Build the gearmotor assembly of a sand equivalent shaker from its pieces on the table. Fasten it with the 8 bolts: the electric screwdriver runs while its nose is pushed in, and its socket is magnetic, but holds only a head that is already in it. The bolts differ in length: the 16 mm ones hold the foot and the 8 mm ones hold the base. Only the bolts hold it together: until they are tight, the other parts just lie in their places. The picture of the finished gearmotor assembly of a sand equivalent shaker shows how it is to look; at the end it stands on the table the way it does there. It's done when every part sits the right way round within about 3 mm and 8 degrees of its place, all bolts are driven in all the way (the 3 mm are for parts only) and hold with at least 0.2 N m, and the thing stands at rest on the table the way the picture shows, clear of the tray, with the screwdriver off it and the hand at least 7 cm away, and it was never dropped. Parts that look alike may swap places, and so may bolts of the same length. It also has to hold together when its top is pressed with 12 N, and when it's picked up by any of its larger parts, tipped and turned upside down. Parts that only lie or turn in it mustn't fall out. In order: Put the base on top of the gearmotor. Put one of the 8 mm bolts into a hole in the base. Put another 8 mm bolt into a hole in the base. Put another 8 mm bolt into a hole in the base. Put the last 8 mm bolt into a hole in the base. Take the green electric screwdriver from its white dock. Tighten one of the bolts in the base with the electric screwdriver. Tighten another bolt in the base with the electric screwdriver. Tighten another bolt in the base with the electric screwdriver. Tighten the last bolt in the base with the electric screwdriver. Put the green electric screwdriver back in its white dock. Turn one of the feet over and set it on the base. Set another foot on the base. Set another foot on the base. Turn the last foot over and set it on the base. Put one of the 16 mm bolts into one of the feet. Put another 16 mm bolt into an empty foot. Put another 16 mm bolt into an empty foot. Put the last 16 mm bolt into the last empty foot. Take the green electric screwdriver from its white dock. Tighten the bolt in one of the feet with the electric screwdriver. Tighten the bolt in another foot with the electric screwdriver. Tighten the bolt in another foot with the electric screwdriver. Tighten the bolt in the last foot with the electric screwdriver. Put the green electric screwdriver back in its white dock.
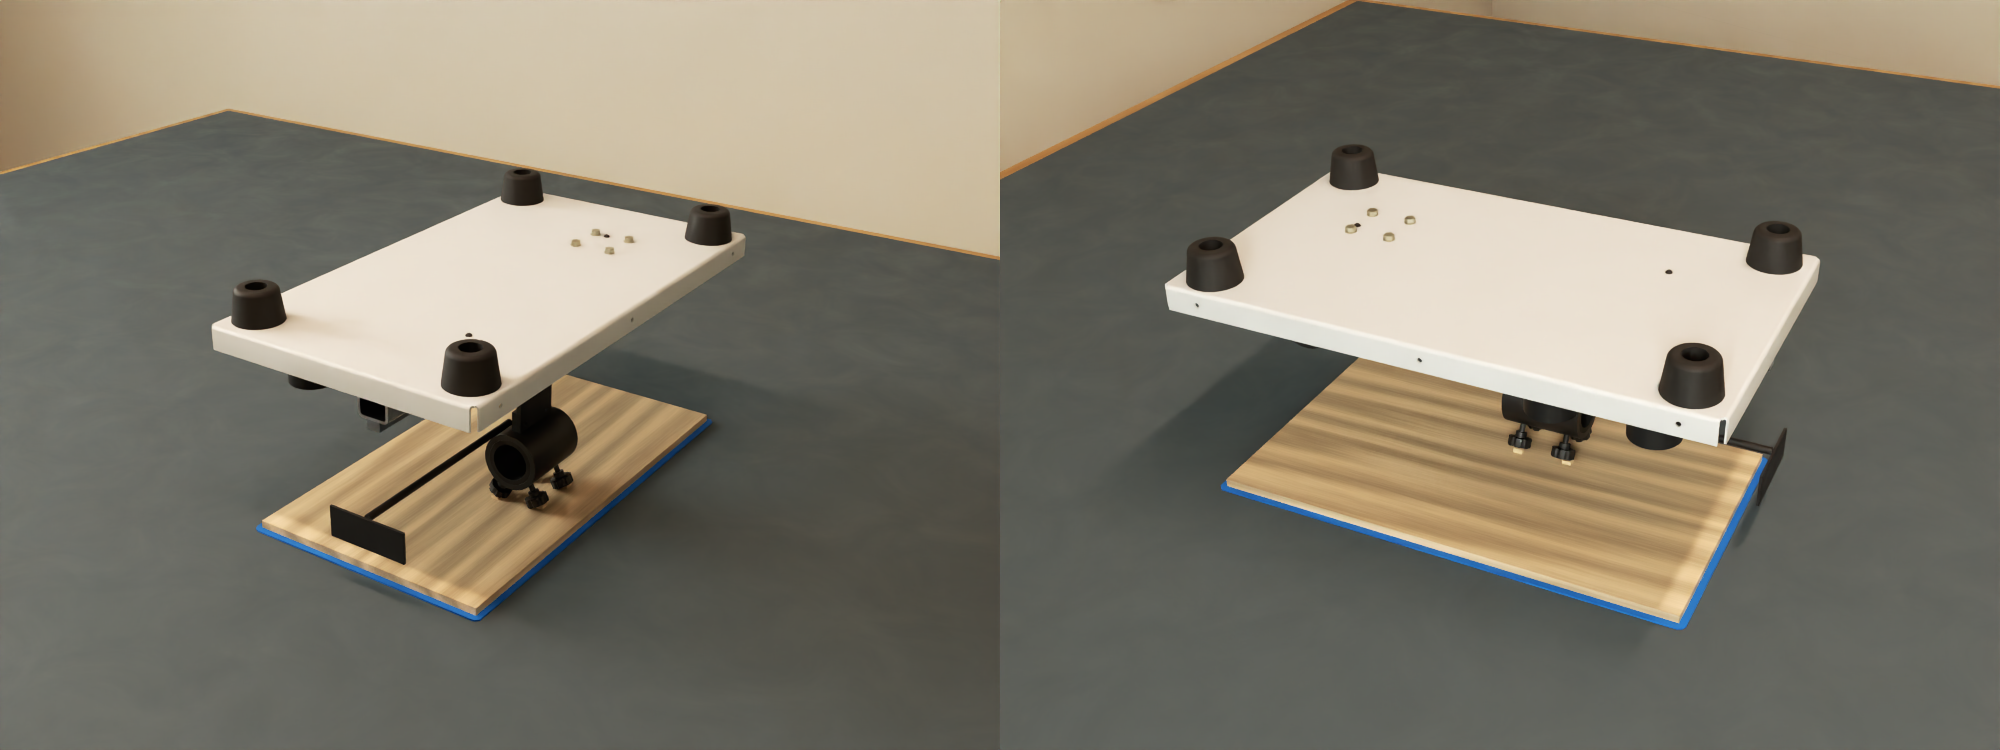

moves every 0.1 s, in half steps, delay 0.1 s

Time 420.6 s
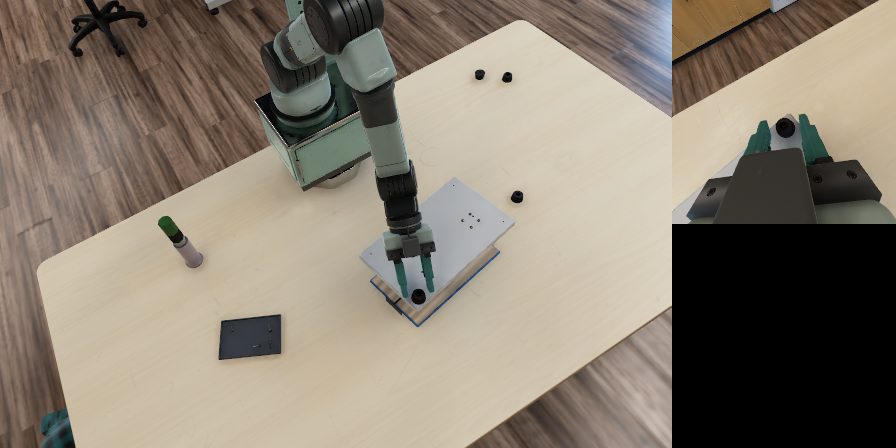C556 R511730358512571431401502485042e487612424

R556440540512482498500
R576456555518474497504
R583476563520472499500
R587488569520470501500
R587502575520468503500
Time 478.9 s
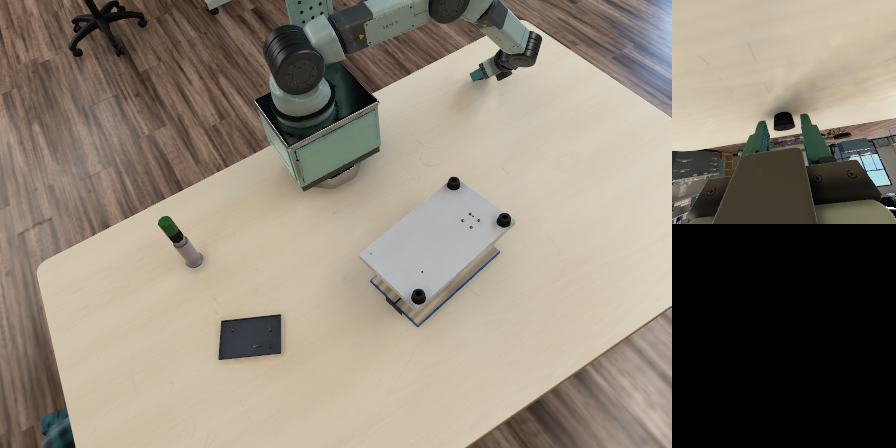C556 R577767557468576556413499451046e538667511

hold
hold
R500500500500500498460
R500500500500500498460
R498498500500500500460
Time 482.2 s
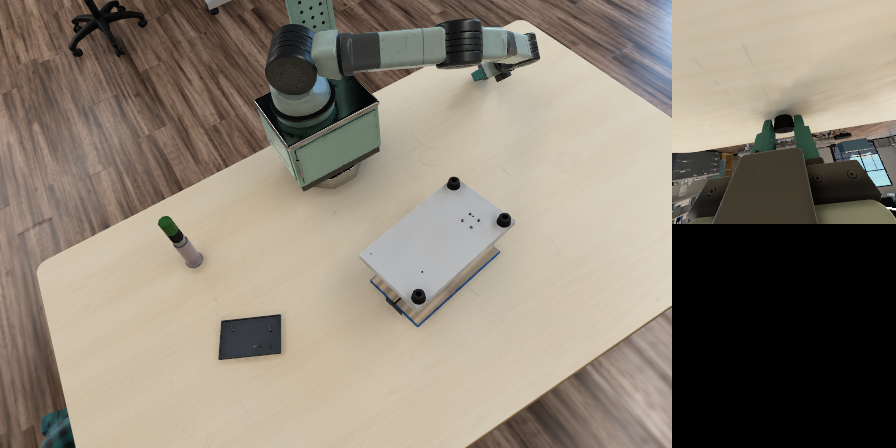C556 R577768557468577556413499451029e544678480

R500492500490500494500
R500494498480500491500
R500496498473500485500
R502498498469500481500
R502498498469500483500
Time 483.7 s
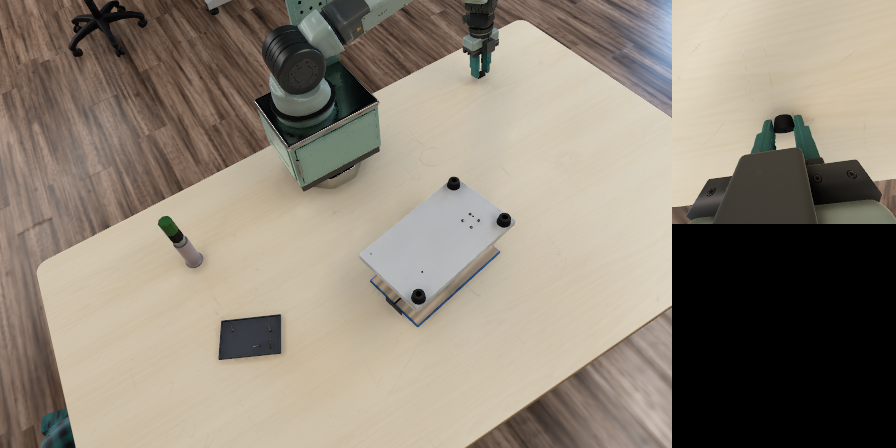C556 R577766556509598483413499451029e531653520

R502500498469498481500
R500502498469498481500
R500502498467500481500
R502500500467500481500
R502504500469500483500
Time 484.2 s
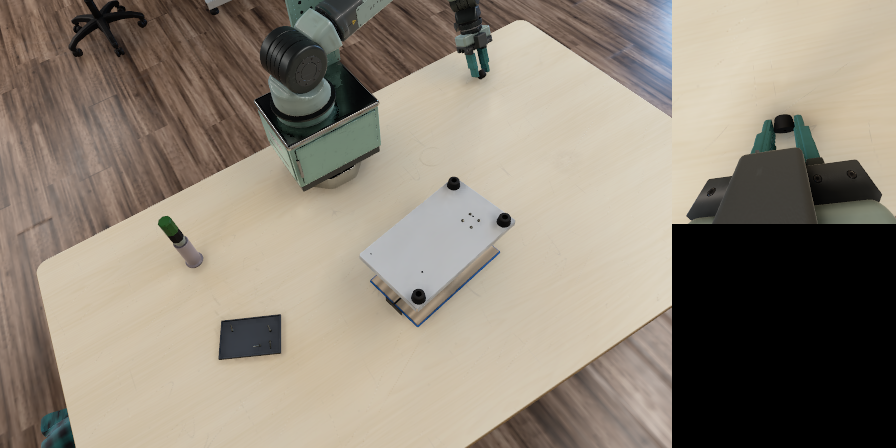C556 R578766556525586455413500451029e522659537

R502506500475500485500e483548527
R500506500484500491500
R498506500492500496517e500522502
R498504500496500498500
hold
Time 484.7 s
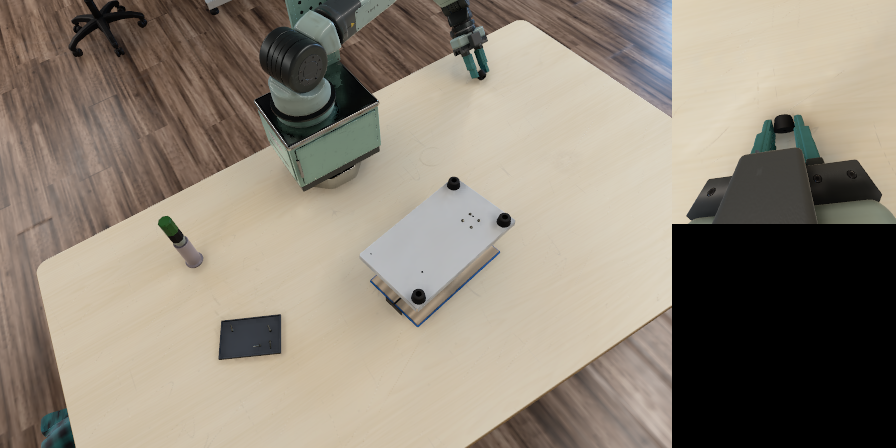C556 R578767555532575442413500451036e517670544

hold
hold
hold
hold
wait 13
R500500500502500502500
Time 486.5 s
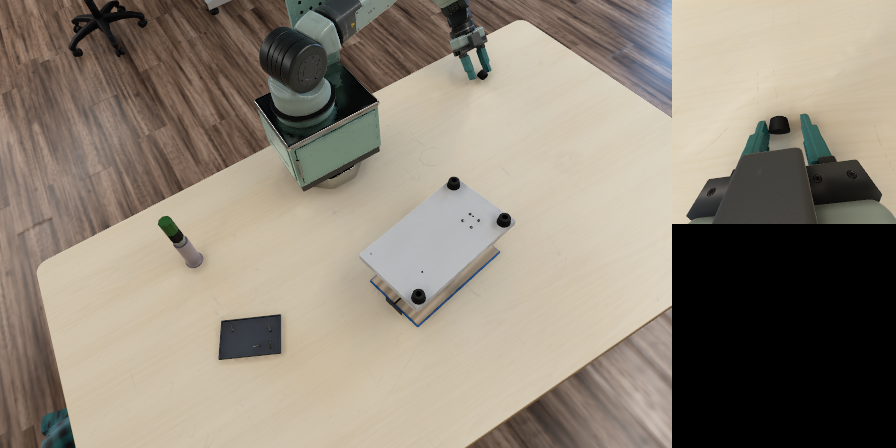C556 R578767555532574442413500451046e517670544

R500498500508500504500
R502496498514500507500
R502498498522500511500
R502498498529502515500
R500498500533502517500
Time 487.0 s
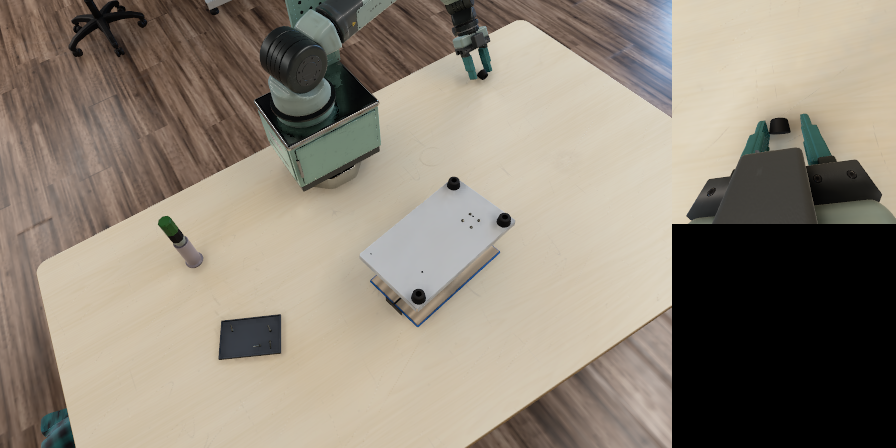C556 R578767555527583452413500451046e520664540

R502500500535502519500
R502500500535500519500
R502500500533500519500
R502500500533502517500
R504500500535502517500
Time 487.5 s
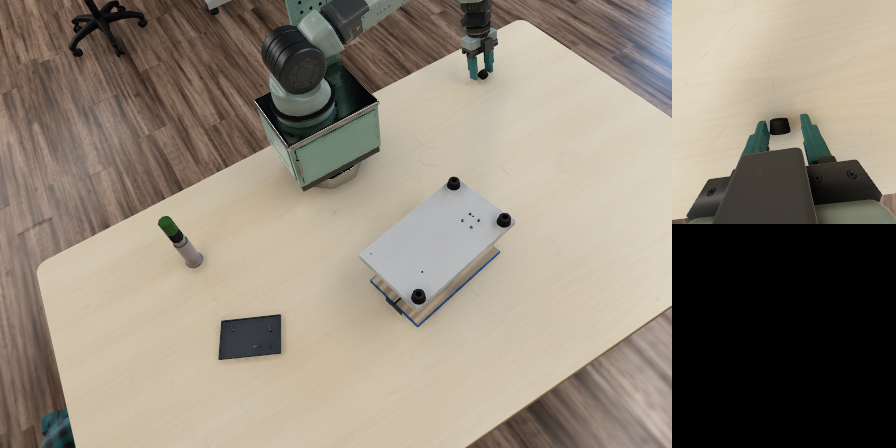C556 R579767555511597480412500452046e529655525

R502500500535500519500
R502500500535500519500
R502500500533502519500e533522415
R502500500533502519500
R502502498533502517500
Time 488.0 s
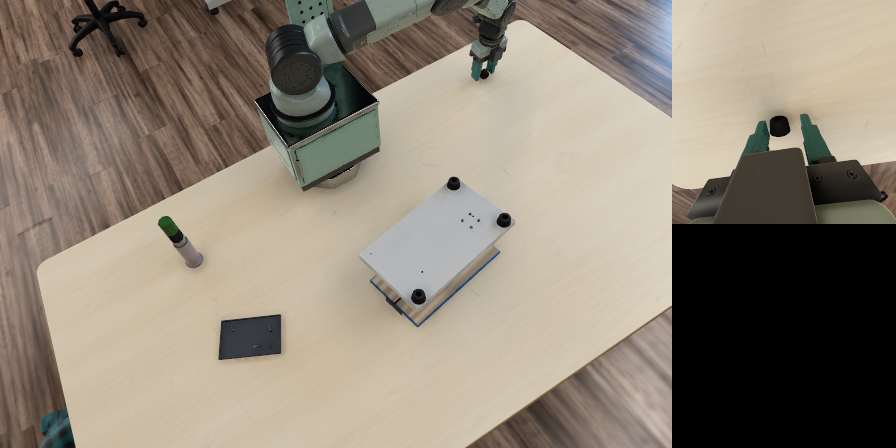C556 R579767555495599512411500454046e538657504

R500502498535500517500
R500500500535500519500
R502500500533502519500
R502500500533502517500
R500500500535500517500
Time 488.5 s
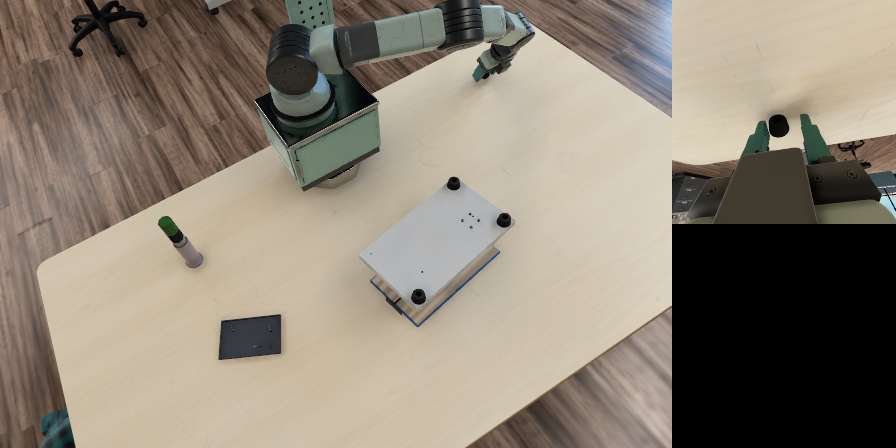C556 R580767555479588542411500455046e543669484

R502500500535500519500
R502500500533502519500
R500502500533502517500
R502504500529502515500
R502504502520500511500
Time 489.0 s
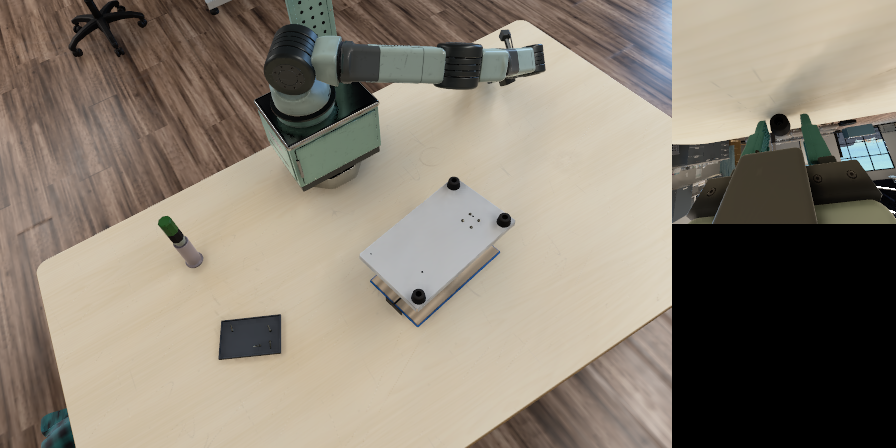C556 R580767555467567567410500456046e543686473

R500504500512500506500
R498504500506500502500
hold
hold
R500500500
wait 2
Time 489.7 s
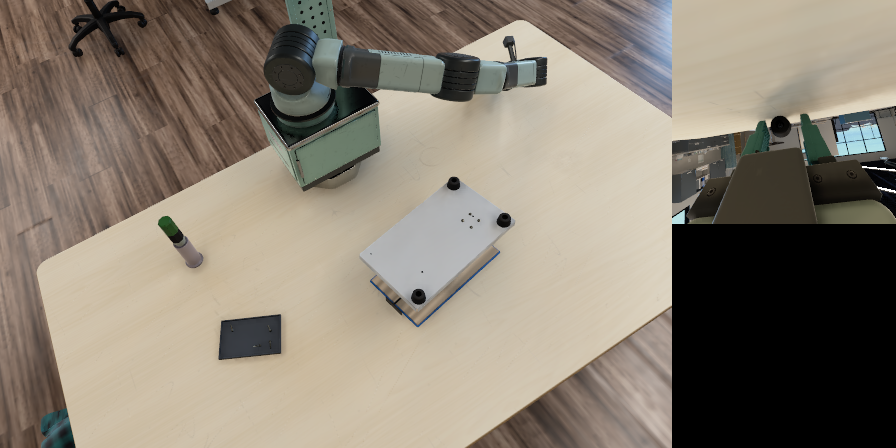C556 R580767555465560572410500456046e542694473

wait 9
R502500502500502500500
R506498502500506502500
R506498500500508502500
R506498500500508500500
hold
R502500500500502500500
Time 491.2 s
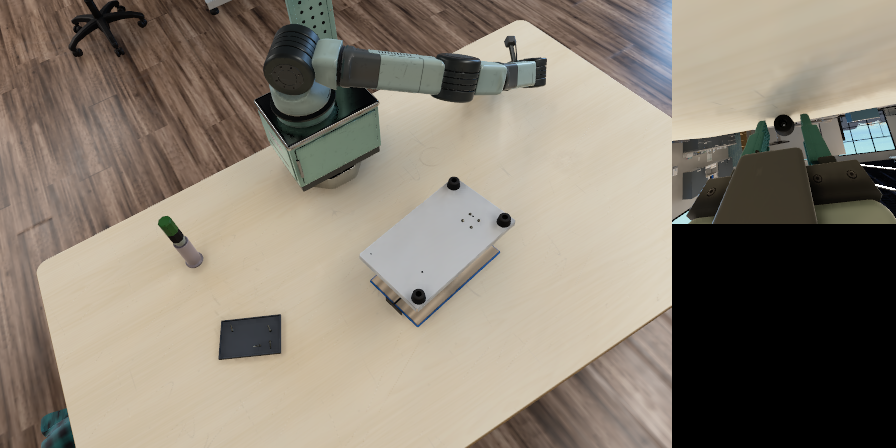C556 R581767556468560574408499461046e542693471

R500500500500502500460
R500500500500500500460
R500500500500500500460
hold
R500500500500500500468
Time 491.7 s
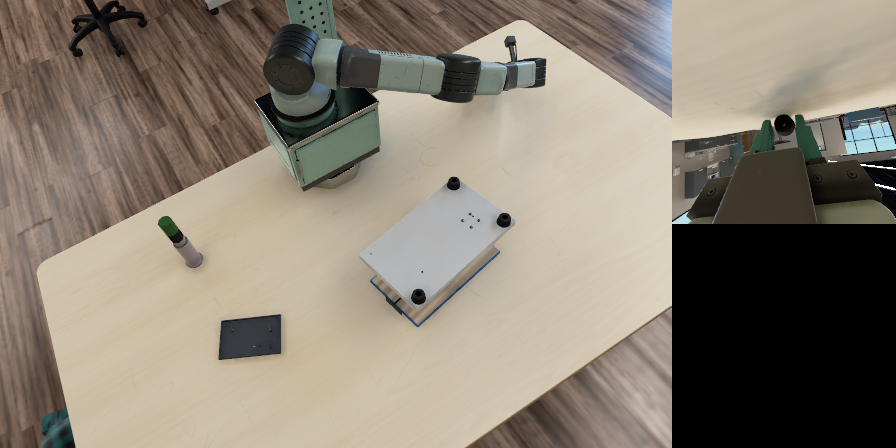C556 R581767556469560574408499461026e542693471

hold
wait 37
R500490500
R500478498e502488488
R502456490498500500500
R499436480496502502500
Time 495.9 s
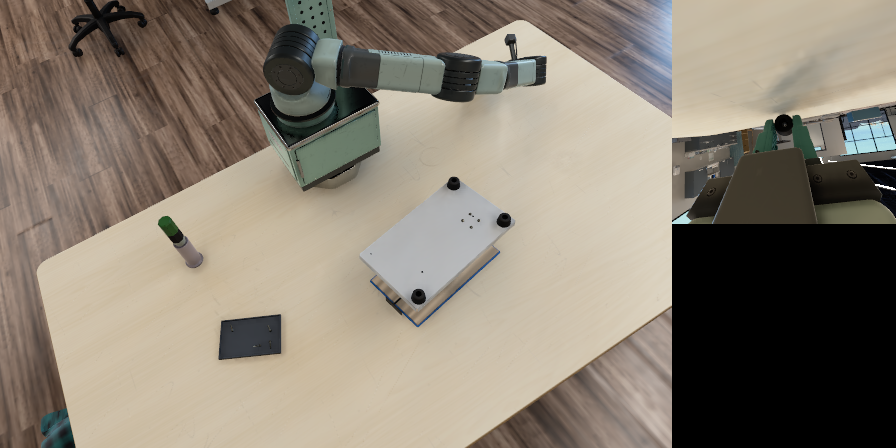C556 R581765556469560574408499461025e542691470

R496424458490506502500
R495422434482508505500
R495430416476510507500e486404443
R492442406474512507500
R486452400472514507500
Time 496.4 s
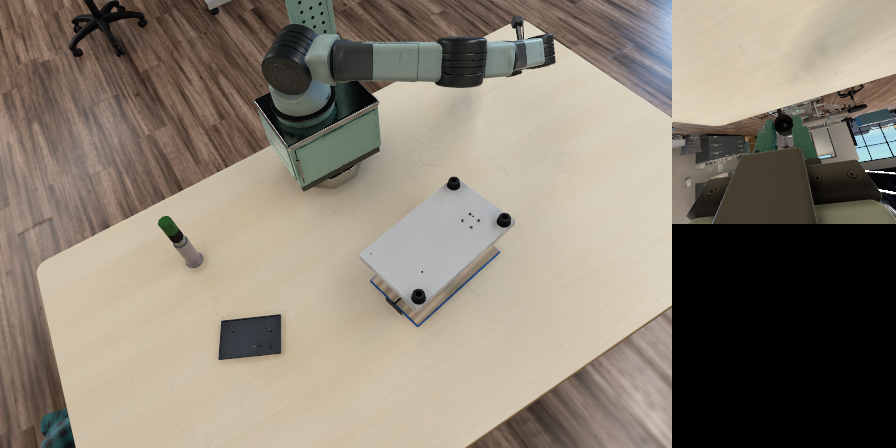C556 R581746542471568568406492468025e540669457

R482458399470514507500
R478462399472514509500
R474466397470516509500
R468472397470514507500e459424476
R466474393470514507500
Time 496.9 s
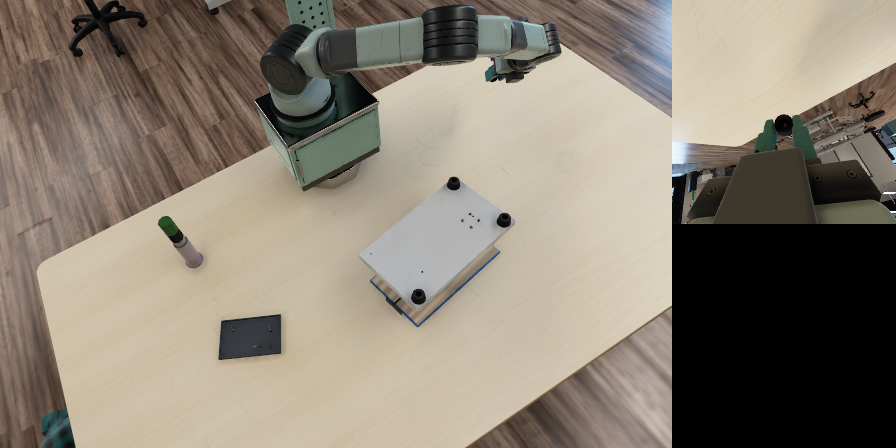C556 R575734514475582552403479486025e531645446

R464476395470514509500
R462476397470514509500
R462478399470514507500e458444492
R460478397470514507500
R456480402472514507500
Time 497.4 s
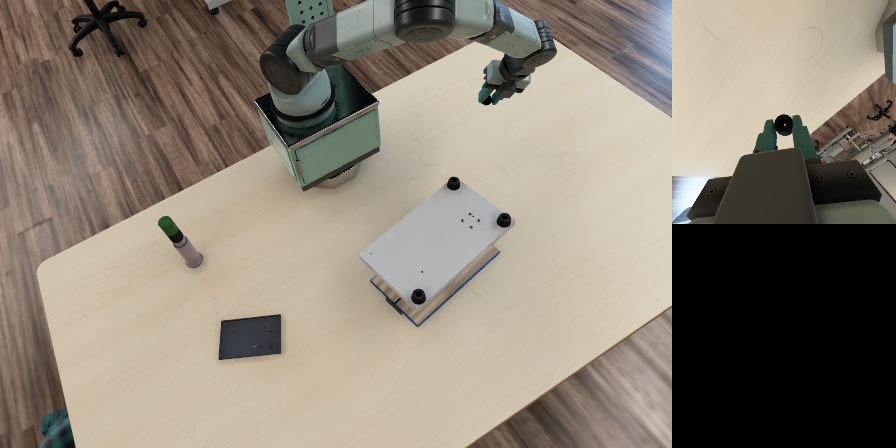C556 R564727483475592529405471508025e517624442

R450482400470514507500
R446484404470514509500
R446484402470514509500
R444484398470516507500e462466501
R442484400472514507500
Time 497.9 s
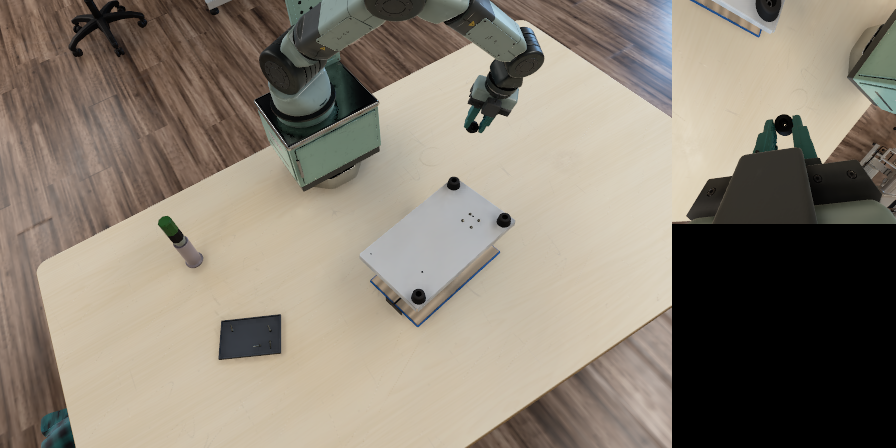C556 R552723458471595509409470528025e508613443

R440486404472514507500
R438488408470514507500
R437490412470514507500
R435490412470514507500
R430492411470516509500e480488501
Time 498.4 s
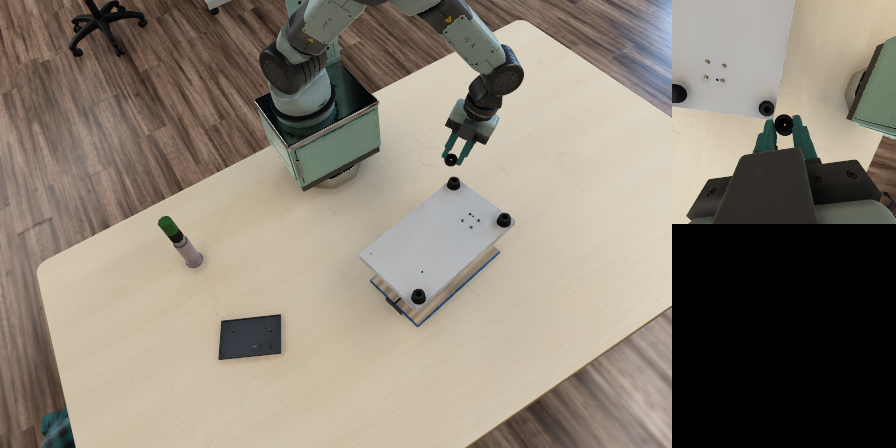C556 R535719432465593488416475548025e499606445

R429492415470516509500
R423494417470514507500
R421494423470514507500
R419500423470514507500
R423506425472514507500e499508484
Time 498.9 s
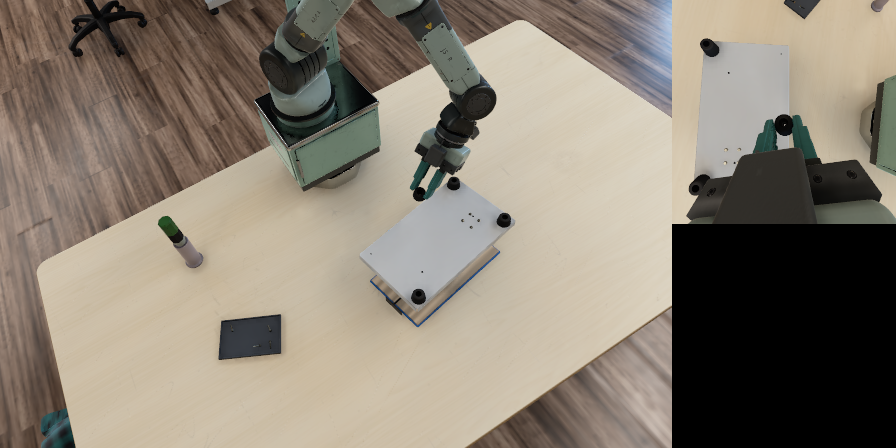C556 R514717409455584469426485566025e495603445

R417514425472514507500
R415522431474512507500
R424532445480510505500
R436542458486506503500
R461542476494502502500
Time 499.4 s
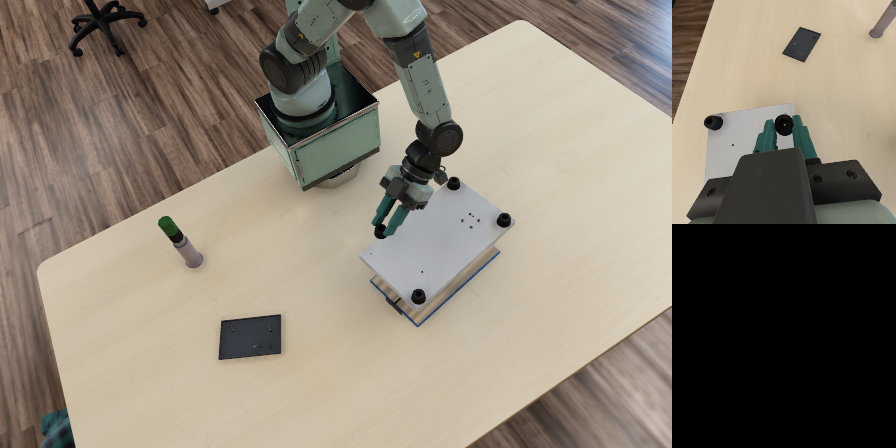C556 R492722390446572457435498576025e497607440

R484538489
R500528496498500500500
R504522500
R502512500
R500504500
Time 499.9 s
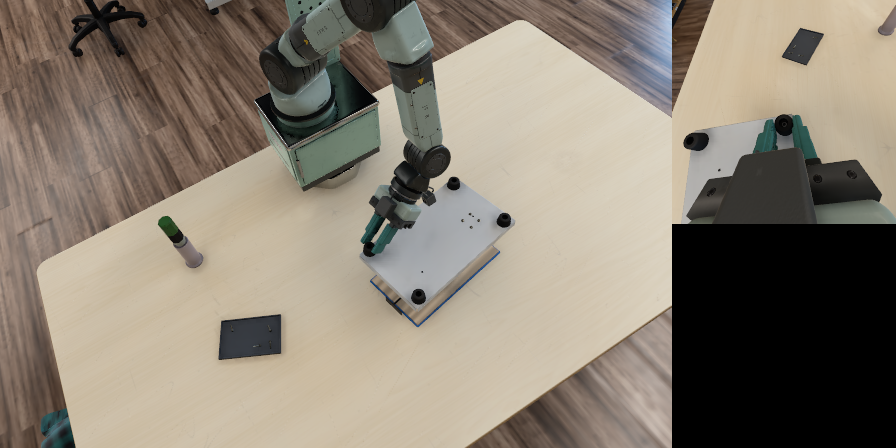C556 R487731386445570455436500577025e502614435

hold
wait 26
R500502500
R500504500
R502506500
R504508500
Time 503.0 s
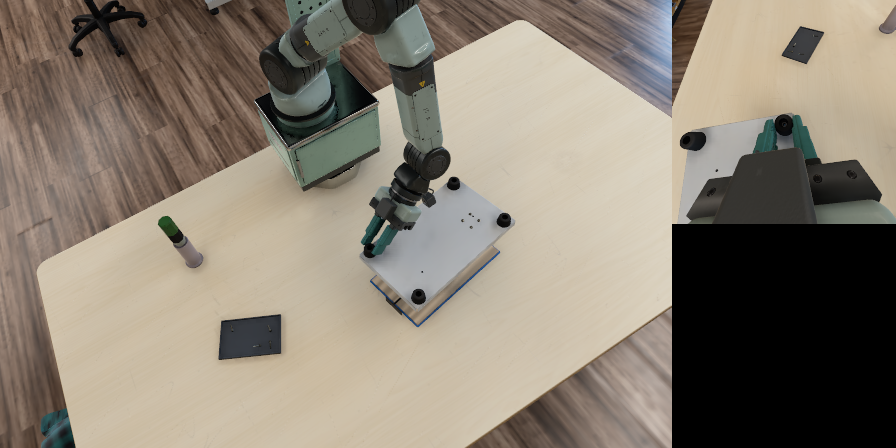C556 R487732386445570455436500577025e502614435

R502506498
R500504498
hold
R500502500
hold
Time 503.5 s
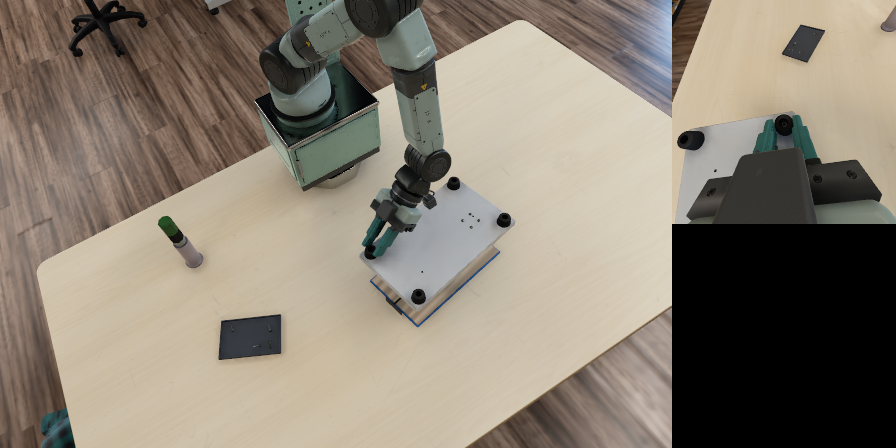C556 R488734386445570455436500577025e503615434

hold
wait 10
R500500500500500500517
hold
hold
hold
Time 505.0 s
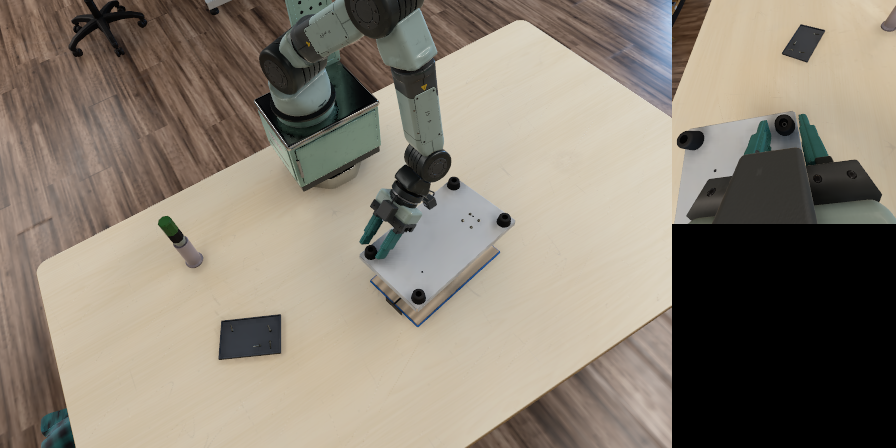C556 R488734386445570455436500577042e503616434

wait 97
R500494500
R498484498
R496466496502500500500
R490444490506498502500e452456510
R479432481512496502497
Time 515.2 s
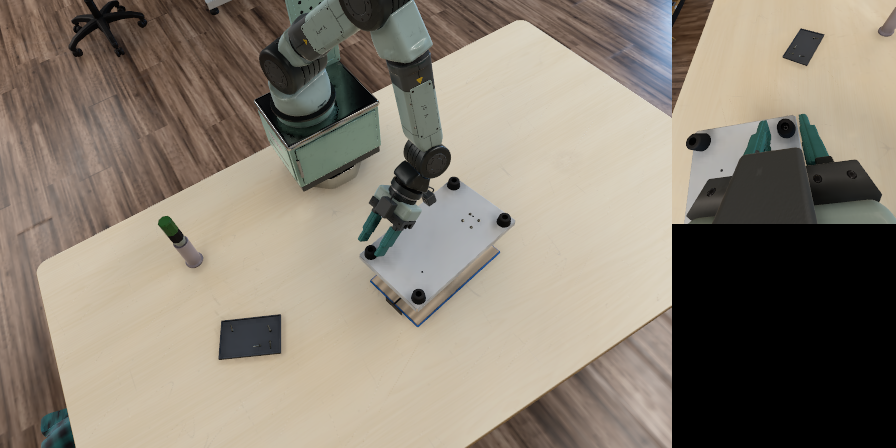C556 R487728385445571455436499577042e501613435

R465446463522490503507
R448464452530486505504
R436478450532484503500
R432488455532482501490
R430494457532480499497
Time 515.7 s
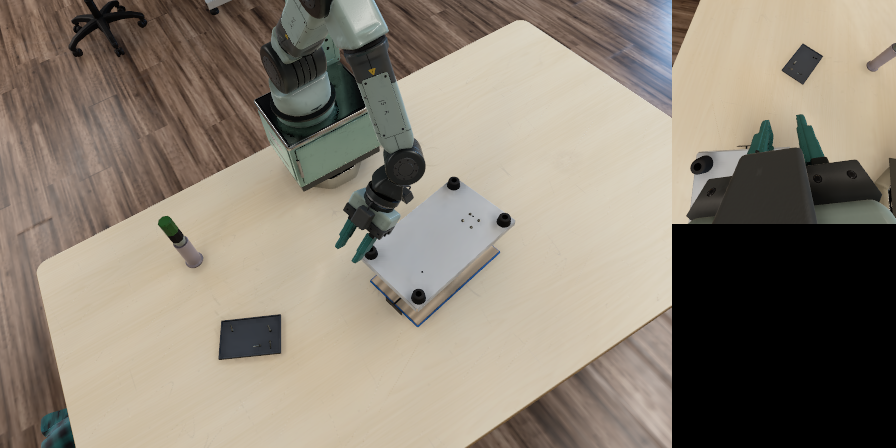C556 R474717375448579467428480566030e483603433

R430502461532478499500
R430508461532478497500
R428514463530478495493
R423518465528476493500e425514465
R419522469528474491489
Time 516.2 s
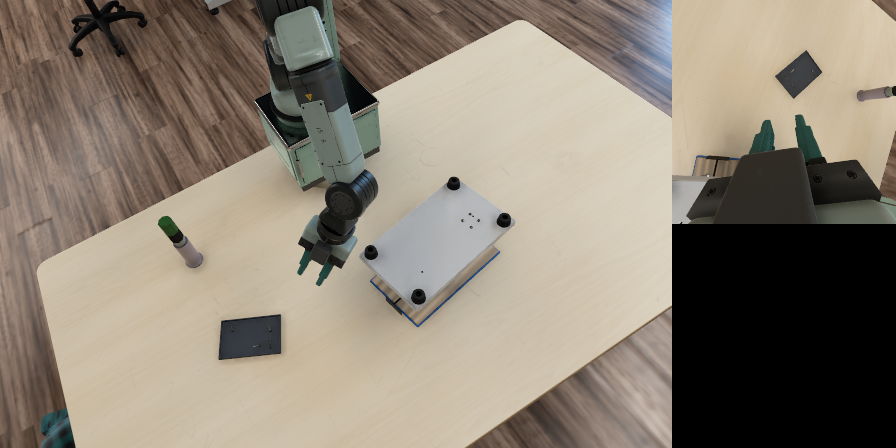C556 R455719364456588482416466542032e466604425

R417526475526474489500
R417530477524472487496
R419538481522470487500
R421544483519470485497
R419548487517470483500
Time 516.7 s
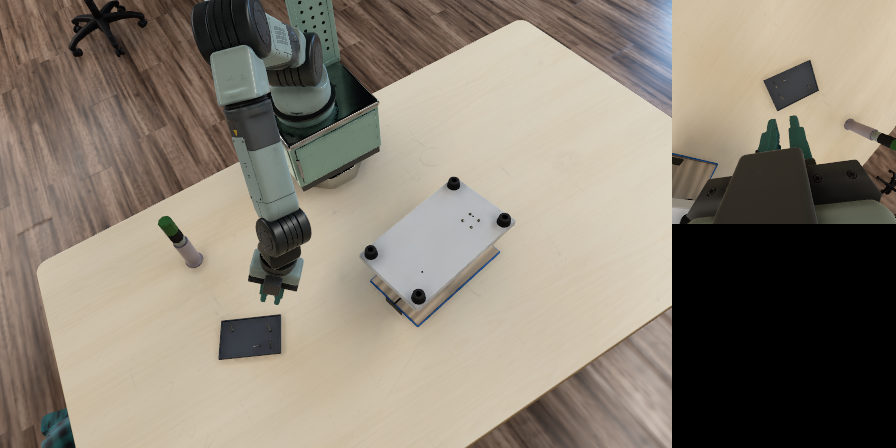C556 R433727357469595493405470511014e444610416

R416552489515470483500
R420558491513468481500
R426564495511468482500e398564494
R432568499507468482500
R440574500505468482500
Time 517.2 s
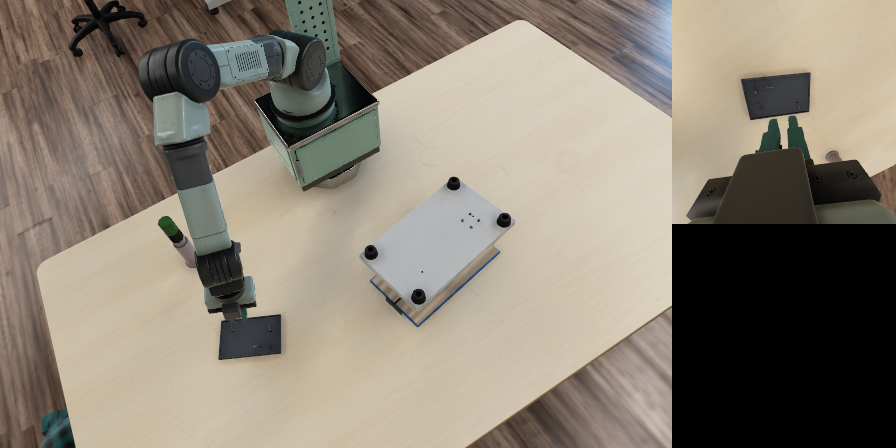C556 R411743355487599500403487481014e418624412

R454582502503470482500
R470578503499476484500
R482568503500484490500
R490554500
R496536498
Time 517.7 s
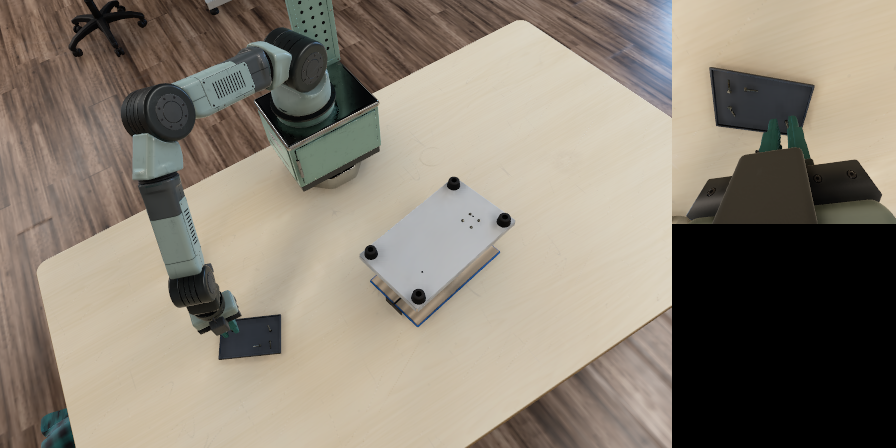C556 R402763355500600501409501460014e400644411

R498520500498500500500
R500508500
hold
hold
hold
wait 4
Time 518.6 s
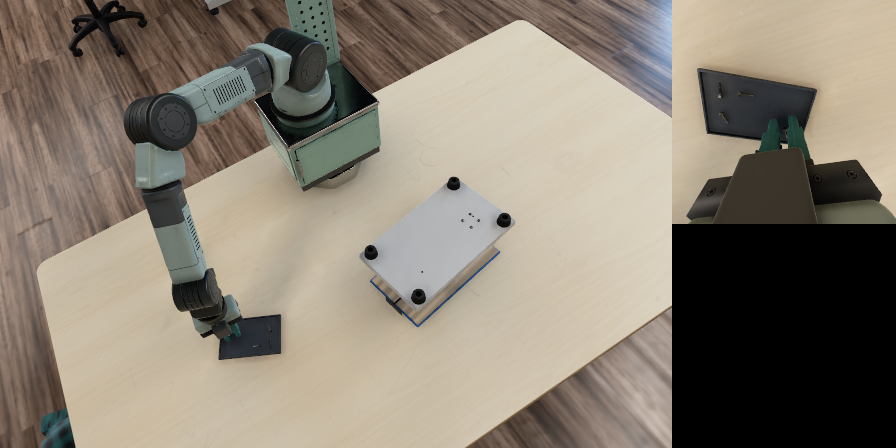C556 R402767355500600500409500460014e400648410

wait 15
R500502502
R500506502
R500510502
R502512502
R502510500
R500508500
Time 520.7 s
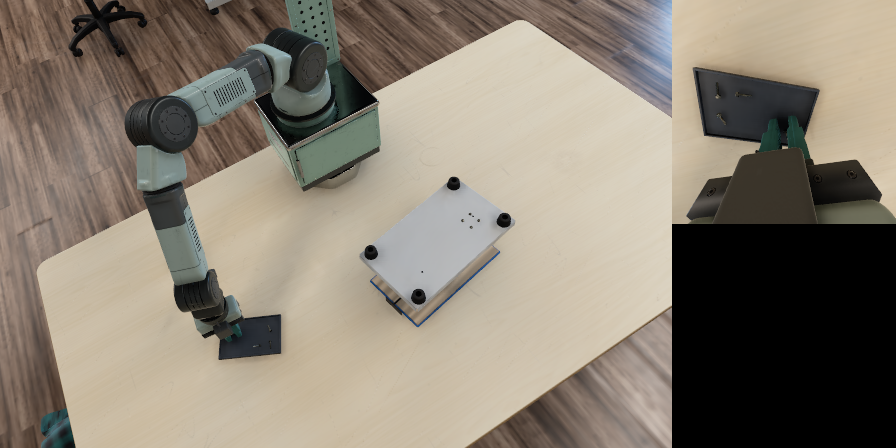C556 R402769356500600500409500460014e400649410

R498506500
R500504500
R500502500
R500504500500500500486
hold
hold
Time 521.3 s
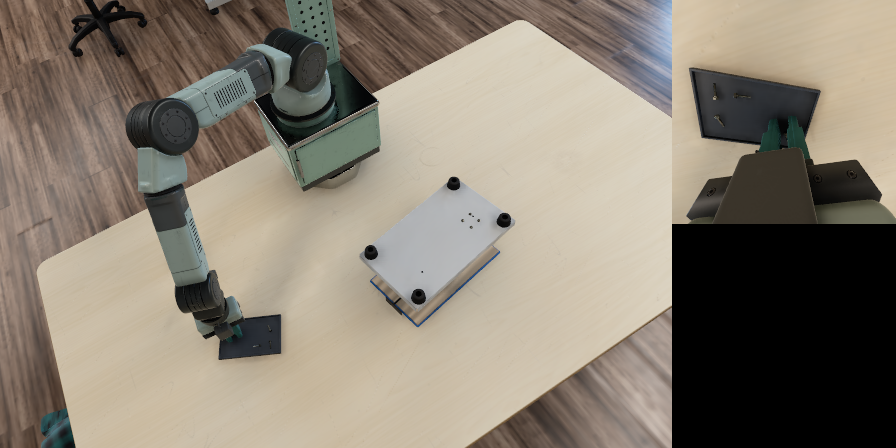C556 R401770356500600500409500460009e400650409

hold
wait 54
R500496502
R502486502
R504462500e497474514
R512436502498500498500
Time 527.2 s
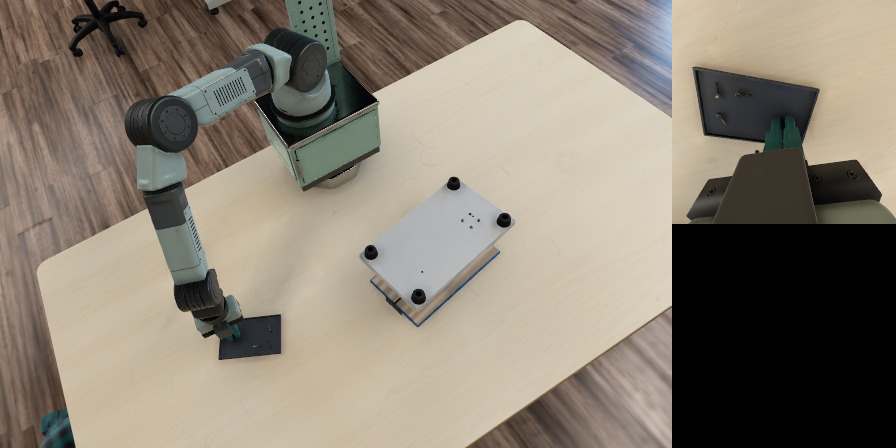C556 R402768356500600500409500460006e400649410

R526420499492500492500
R550412494485500487500
R568418491479500481500
R578428493477502477500
R586436495475504477500
